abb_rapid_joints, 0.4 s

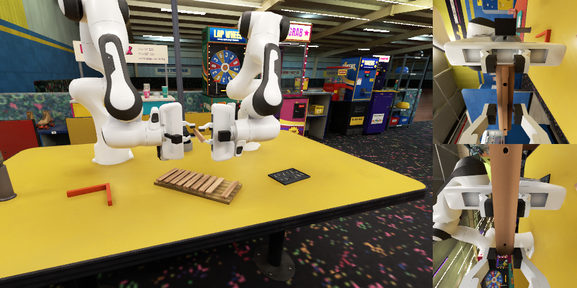R joints 11 11 9 149 108 82 -72, 418 -32 213, 0 100 0, 0 0 -100, 20. L joints 0 20 23 137 107 74 -68, 475 -7 213, 0 -100 0, 0 0 -100, 22. Camera 1155 -174 401, -91 29 -30, 30 95 1
T_ROB_R: MoveAbsJ [10.8,11.3,9.2,148.8,108.4,81.8,-71.8], vmax, fine, tool0;
T_ROB_R: g_MoveTo 20.5;
T_ROB_L: MoveAbsJ [0.4,19.9,22.7,136.5,107.1,74.5,-68.4], vmax, fine, tool0;
T_ROB_L: g_MoveTo 22.0;

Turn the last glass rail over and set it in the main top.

T_ROB_R: MoveAbsJ [14.2,5.5,11.0,146.6,105.6,65.7,-62.7], vmax, fine, tool0;
T_ROB_R: g_MoveTo 0.0;
T_ROB_L: MoveAbsJ [-3.1,17.1,19.9,139.7,102.0,77.5,-67.5], vmax, fine, tool0;
